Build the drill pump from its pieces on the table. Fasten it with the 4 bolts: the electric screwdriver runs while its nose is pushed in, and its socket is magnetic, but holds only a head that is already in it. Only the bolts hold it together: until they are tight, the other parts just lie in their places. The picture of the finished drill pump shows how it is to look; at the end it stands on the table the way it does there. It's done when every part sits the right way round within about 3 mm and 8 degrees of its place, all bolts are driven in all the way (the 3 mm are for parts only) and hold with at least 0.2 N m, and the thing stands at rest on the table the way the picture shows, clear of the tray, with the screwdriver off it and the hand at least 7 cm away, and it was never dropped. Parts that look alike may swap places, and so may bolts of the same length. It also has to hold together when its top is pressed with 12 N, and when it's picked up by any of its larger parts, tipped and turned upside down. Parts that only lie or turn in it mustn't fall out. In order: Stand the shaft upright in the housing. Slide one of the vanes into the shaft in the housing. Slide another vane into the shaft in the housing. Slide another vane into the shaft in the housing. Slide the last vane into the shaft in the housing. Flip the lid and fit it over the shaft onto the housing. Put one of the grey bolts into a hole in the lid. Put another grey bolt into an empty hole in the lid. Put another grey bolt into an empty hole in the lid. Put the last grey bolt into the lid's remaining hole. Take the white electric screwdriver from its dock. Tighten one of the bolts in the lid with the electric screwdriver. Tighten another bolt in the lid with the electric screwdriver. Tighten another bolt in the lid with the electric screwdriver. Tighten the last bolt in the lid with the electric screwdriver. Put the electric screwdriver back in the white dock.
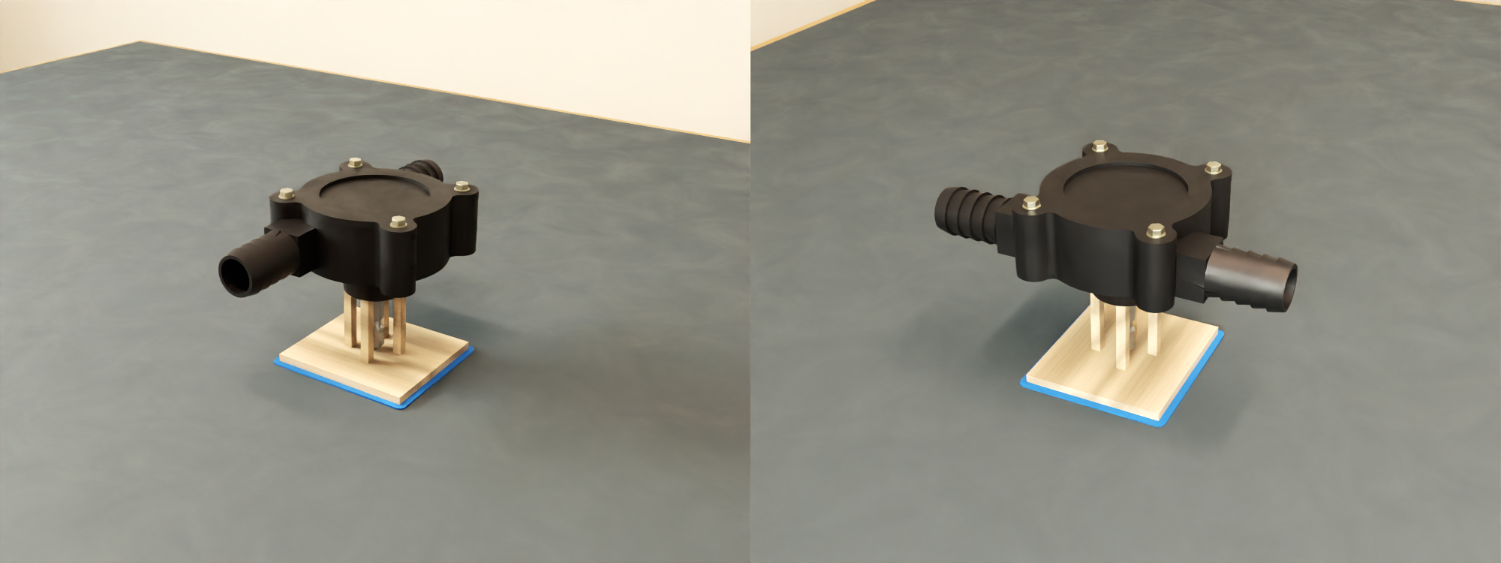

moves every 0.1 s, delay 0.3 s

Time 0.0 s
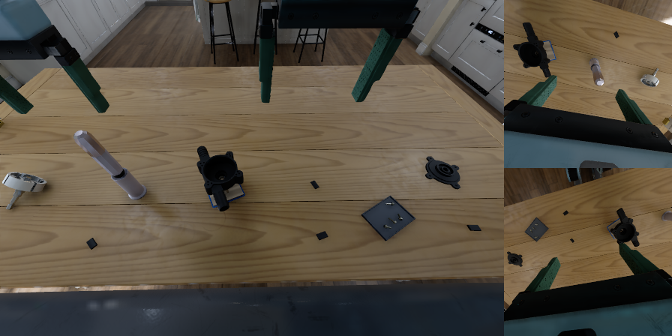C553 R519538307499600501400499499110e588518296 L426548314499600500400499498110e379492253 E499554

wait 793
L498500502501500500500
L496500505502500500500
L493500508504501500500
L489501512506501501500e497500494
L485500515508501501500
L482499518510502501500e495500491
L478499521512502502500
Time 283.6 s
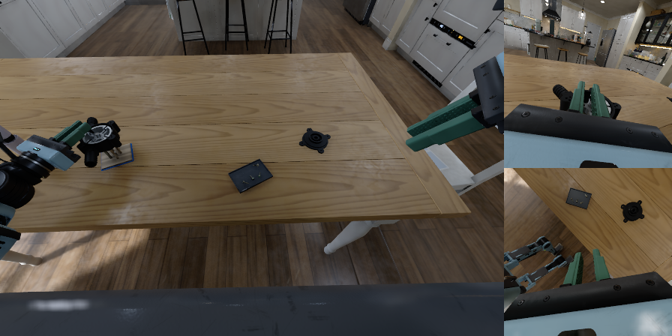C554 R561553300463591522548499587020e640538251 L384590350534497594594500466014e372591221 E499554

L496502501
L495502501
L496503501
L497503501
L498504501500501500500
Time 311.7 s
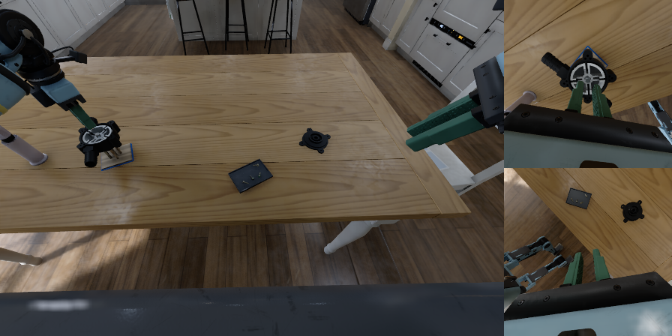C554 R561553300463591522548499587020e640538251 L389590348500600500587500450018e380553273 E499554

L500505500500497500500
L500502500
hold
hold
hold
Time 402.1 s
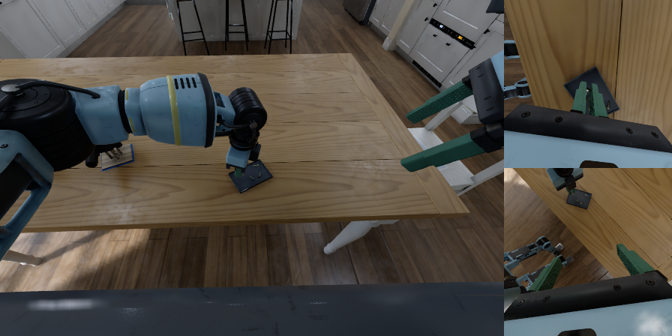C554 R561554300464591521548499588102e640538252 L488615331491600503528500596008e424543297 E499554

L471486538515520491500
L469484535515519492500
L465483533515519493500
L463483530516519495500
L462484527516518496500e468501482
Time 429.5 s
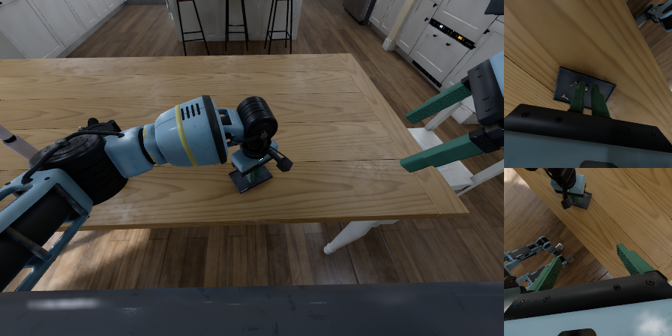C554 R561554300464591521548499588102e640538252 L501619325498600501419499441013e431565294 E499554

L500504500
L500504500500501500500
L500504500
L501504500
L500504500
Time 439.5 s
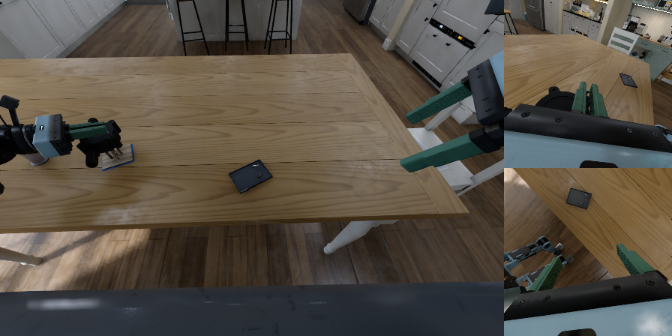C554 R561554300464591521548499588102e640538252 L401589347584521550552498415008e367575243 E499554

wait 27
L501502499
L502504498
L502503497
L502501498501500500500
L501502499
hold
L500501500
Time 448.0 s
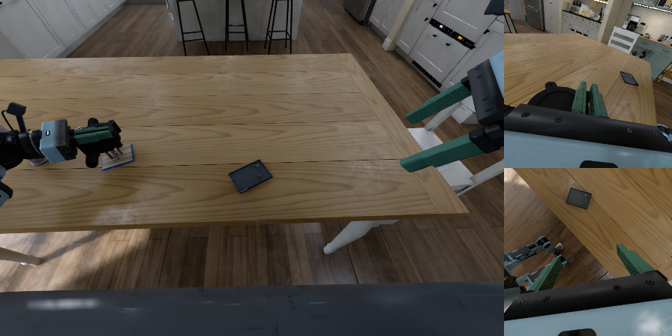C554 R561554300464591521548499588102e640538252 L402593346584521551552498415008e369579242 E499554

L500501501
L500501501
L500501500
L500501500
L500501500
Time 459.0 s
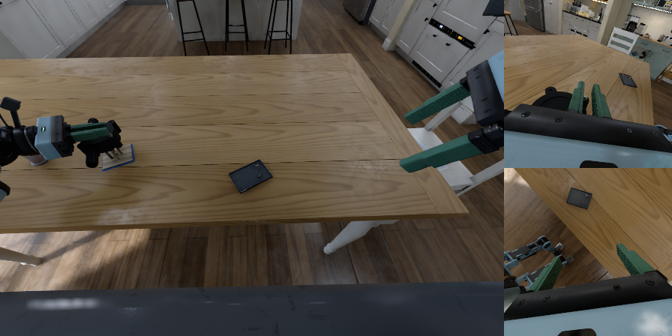C554 R560555300463591520546499589102e640538253 L402589346584521550552498415015e369580242 E499554

R472531512498474496460 L515482476494501511500
R469536514498470496460 L521478471492501513500
R468536514498468495460 L525476469491500515500
R468534513499469495460 L527476468490500516500
R469533514500469495460e462511534 L527476468490501516500
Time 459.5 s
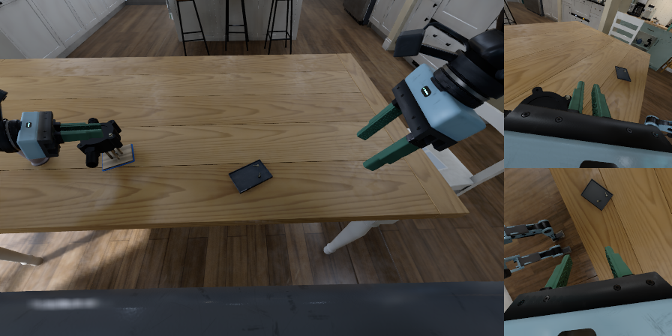C554 R547569306465593501506501600062e629545270 L408581335579540547552499414015e360566232 E499554

R469533516500468495466 L527476467491501515500
R469533517501468495500 L525476467491501515500
R470534516502469495500 L524476467490501516500
R471533516503469495500 L525475467490500516500
R471534516503468496500 L524475468491500515500
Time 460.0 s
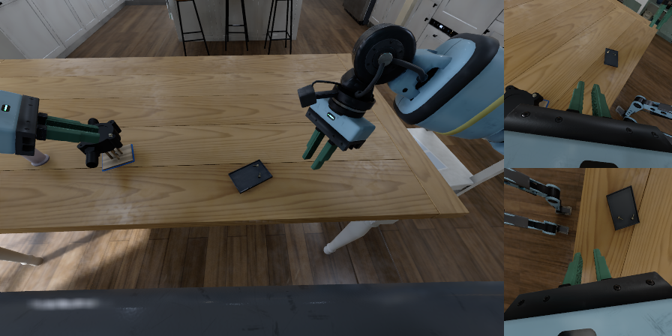C554 R530588315480596482447505585017e606552289 L423568317562569537552499414015e356551230 E499554

R470535517503468496500 L521478472492500514500
R470534517504469496500 L517483477493500512500
R473531516504473497500 L512488483494501508500
R477527514504477498500 L508493489496501504500
R484521510503484499500 L504497495
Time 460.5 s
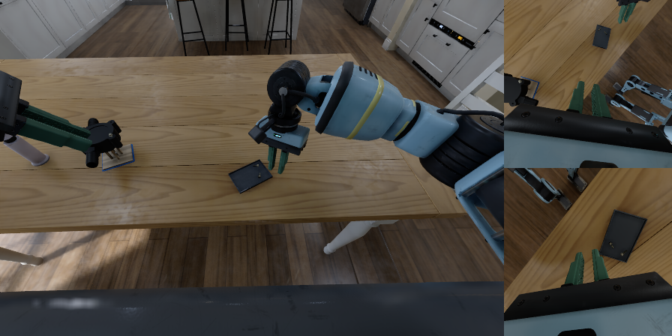C554 R513607324501598481409509540017e580557298 L434556301540588525553500415015e362552249 E499554

R490515506502491500500
R496509502502496500500
R500505500 L501500500
hold
R500500500500500501500
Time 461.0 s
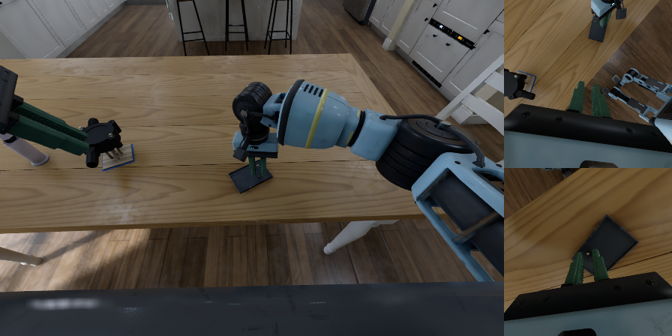C554 R505617329508599485402510515017e568560299 L436554298537590522552499415015e365551253 E499554

hold
hold
hold
hold
hold
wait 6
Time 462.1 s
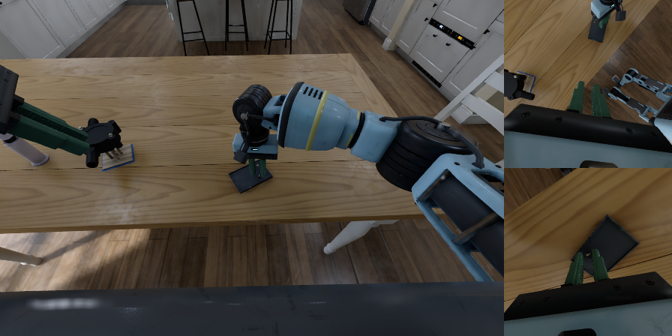C554 R505618328507599486401509515017e568560299 L437554298537590522552499415015e365551253 E499554

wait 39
R501501500
R501502500
R501503499
R501504499500501500500
R501504499
R501504499
R501504499
R501504499
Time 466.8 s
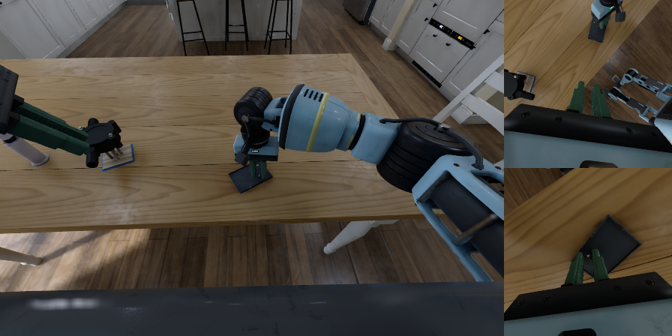C554 R506620328507599486402509515017e569561298 L437554298537590522552499415015e365551253 E499554

R500504499
R500504499
R500503499
R500502500
R500502500
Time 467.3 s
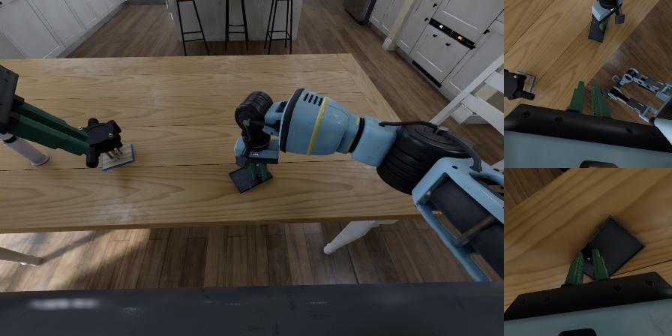C554 R506622328507599486402509515017e569562298 L437554298537590522552499415015e364551253 E499554

hold
R500500500
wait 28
R500500500500500500483
hold
hold
hold
hold
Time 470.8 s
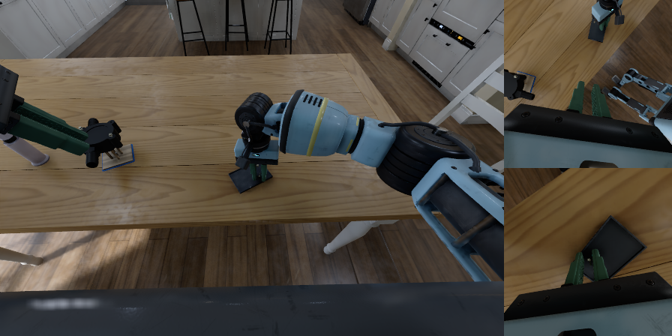C554 R506622327507599486402509515011e569562298 L437554298537590522552499415015e364551253 E499554

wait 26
R500497500
R501493499499502500500
R504488499496505501500
R508485498492510502500
R514482496488516503500
R518481494485521505500
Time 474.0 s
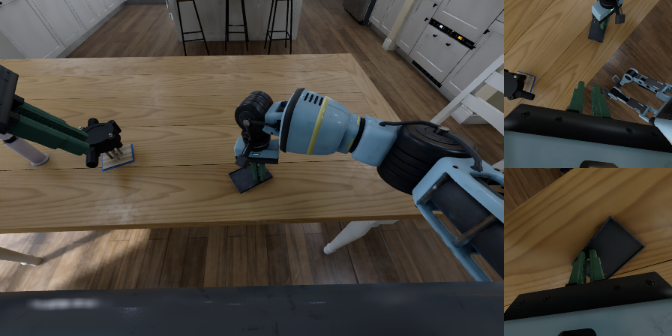C554 R506620327507599485402509517008e570561298 L437554298537590522552499415015e365551253 E499554

R520481494482525508500
R521483495481527511500
R521483496482528513500
R520483497483528514500
R519482498485528516500
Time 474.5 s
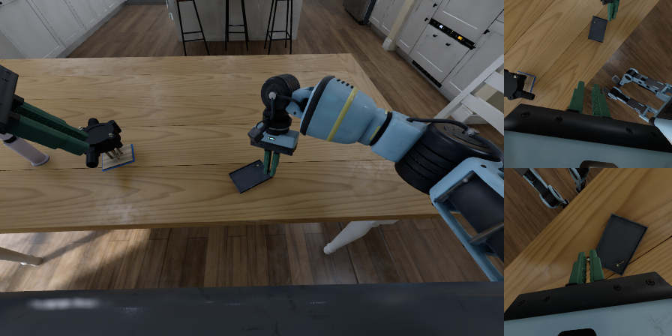C554 R516610325486591460414508550008e583563295 L437554298537590522552499415015e365551253 E499554

R519482499487528518500
R519482500488528519500
R520482502490527520500
R521481503493527521500
R523480504495528522500
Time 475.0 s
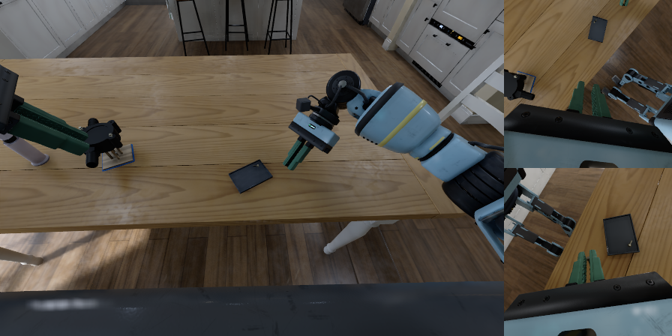C554 R527601323438566458449507586008e607571282 L437554298537590522552499415015e364551253 E499554

R524480504497528522500
R524479505498527522500e532504452
R521481505500524519500
R518485504502520516500
R513490502503514512500
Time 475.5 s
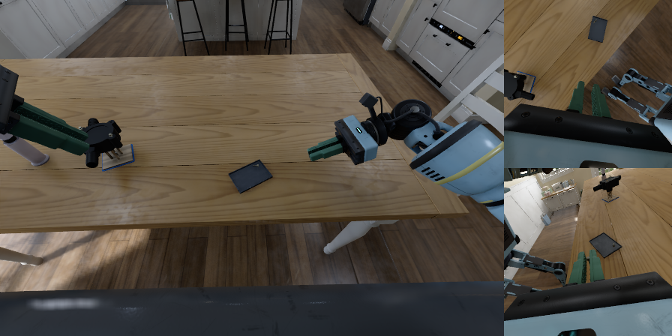C554 R538591325406534490492507599008e625577262 L437554298537590522552499415015e364551253 E499554

R508494502502509508500
R503498501
hold
R500500500
hold
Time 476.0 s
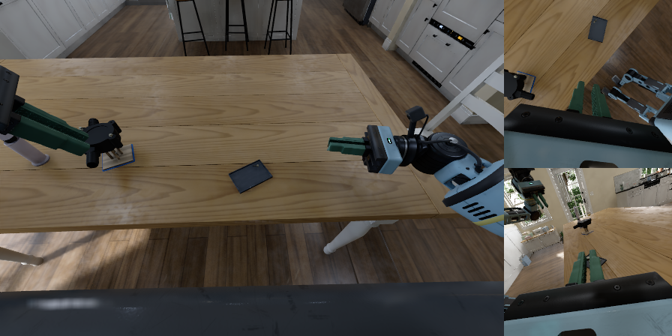C554 R546584326403507523523507597008e633578245 L437554298537590522552499415015e364551253 E499554

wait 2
B500501500
B500503500
B501505500
R499500500500501500500 B501507500
B501509500
B501511500
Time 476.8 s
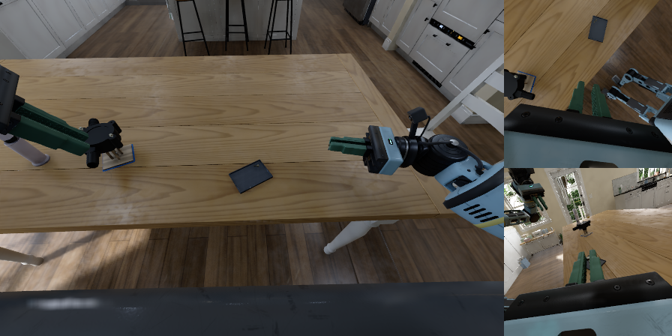C554 R546584326403507523523507597008e632578245 L436554298537590522552499415015e363551253 E499554

B501513500
B501515500
B502517501
B502520501
B502522500
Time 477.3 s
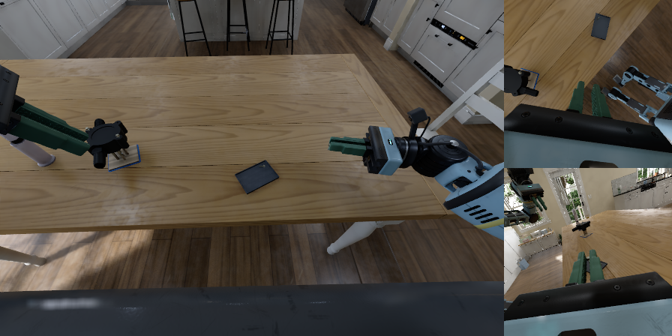C554 R543586326403507524525507597008e628580243 L433556298537590521551499414015e359553253 E499554

B502523500
B502524500
B502526501
B503528501
B503530500
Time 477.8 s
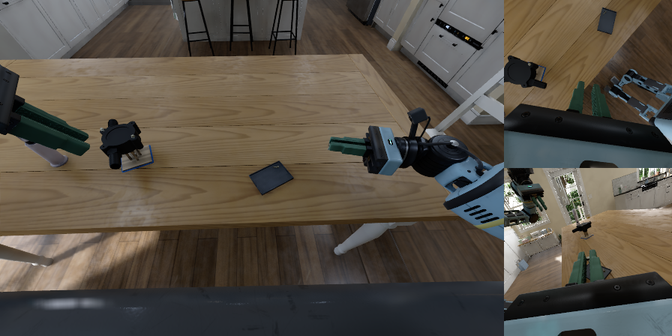C555 R542583328403507523524507597008e628577246 L432553299537590522552499415015e359550254 E499554

B503531500
B503532500
B503533501
B503534501
B504536501
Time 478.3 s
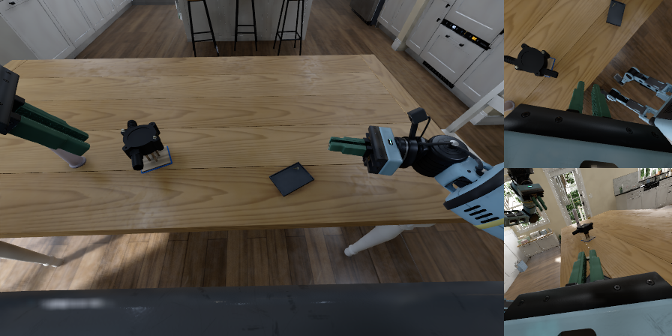C554 R544582327403507524524507597008e631576245 L434552300537590521552499414015e362549255 E499554

B504537500
B504537500
B503538501
B503539501
B504539500
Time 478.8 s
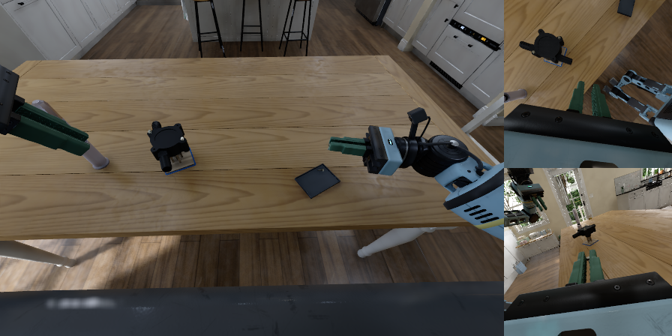C554 R543585328403507525526507596008e626579245 L433555302537590521550499414015e358551258 E499554

B504539500
B504540501
B504540501
B504540501
B504540500
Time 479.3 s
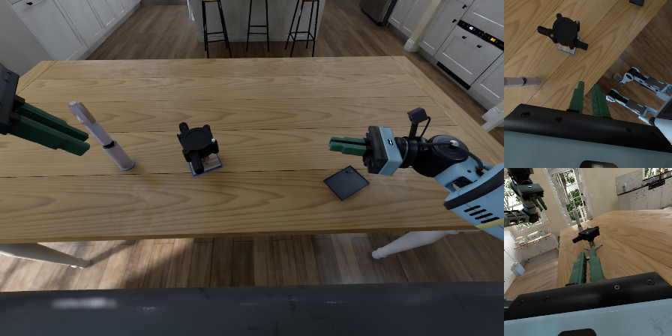C554 R542583329403507523523507597008e628577248 L433553300537590522553499415015e359550254 E499554

B504540500
B503539501
B503538501
B504538500
B504537500
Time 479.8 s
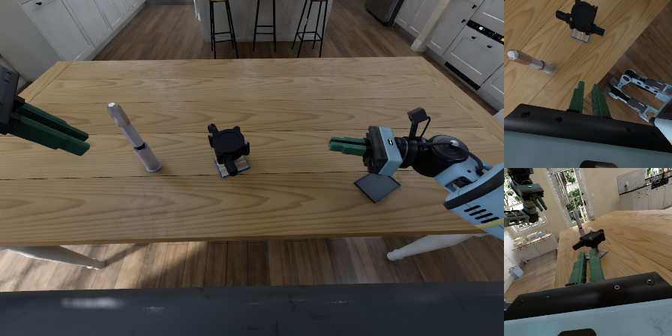C554 R545580326403507523524507597008e629574244 L435550297537590522552499415015e360547252 E499554

B503537501
B503536501
B503535501
B503533500
B503532500
